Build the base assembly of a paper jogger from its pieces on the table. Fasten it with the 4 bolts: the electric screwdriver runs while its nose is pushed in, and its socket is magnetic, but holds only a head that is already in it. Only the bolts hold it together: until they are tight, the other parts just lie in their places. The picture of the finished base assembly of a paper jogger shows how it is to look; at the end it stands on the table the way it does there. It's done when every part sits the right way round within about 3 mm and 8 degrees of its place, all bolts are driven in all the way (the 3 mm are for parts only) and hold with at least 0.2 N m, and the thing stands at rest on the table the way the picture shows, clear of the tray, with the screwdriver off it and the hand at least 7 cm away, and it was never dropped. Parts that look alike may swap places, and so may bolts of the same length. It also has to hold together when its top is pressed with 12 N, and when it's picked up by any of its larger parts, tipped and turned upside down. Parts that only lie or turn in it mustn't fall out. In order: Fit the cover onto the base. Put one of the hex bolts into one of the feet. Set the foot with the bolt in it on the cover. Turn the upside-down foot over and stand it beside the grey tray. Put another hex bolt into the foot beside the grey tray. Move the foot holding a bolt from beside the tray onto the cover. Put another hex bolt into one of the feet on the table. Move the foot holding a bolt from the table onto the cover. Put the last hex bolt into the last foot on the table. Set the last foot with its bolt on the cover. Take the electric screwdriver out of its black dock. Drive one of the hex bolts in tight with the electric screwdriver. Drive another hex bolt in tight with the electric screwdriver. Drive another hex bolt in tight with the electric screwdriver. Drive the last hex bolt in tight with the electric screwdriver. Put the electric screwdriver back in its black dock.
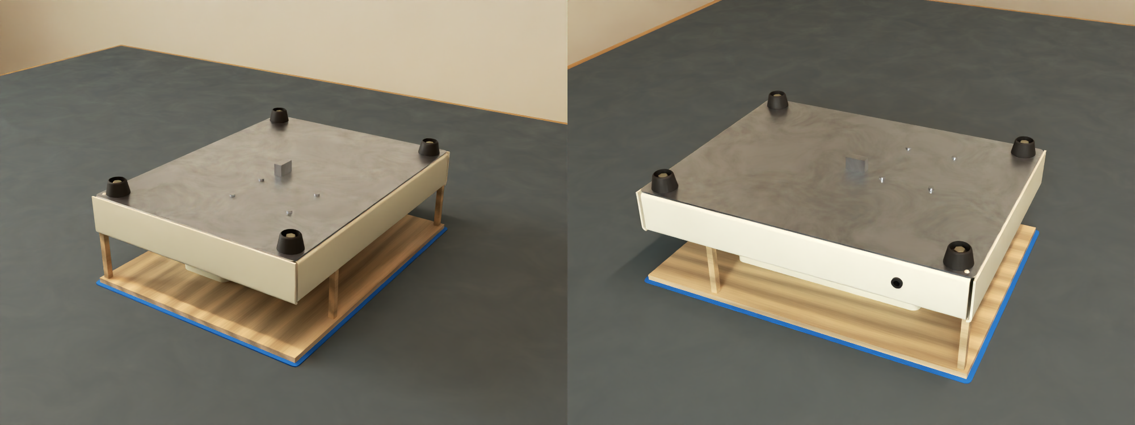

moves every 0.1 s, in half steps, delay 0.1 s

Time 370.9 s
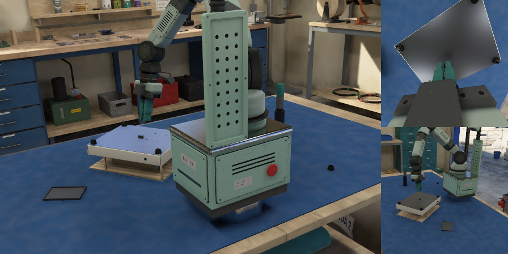C520 R457615590485598487430499572008e515496578

R606504538510530486500
R607504532510532484500
R605502526508532485500
R608500520508530485500
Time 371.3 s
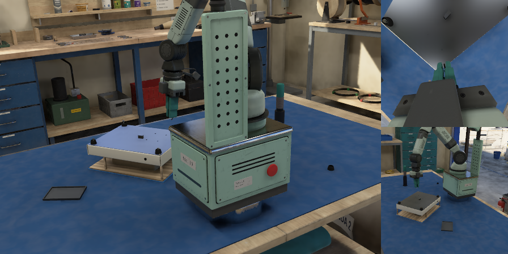C520 R480616598493600497449499586008e520490572

R611498513508530483500
R608496507506532483500
R607498501504532483500
R613498497504532483500
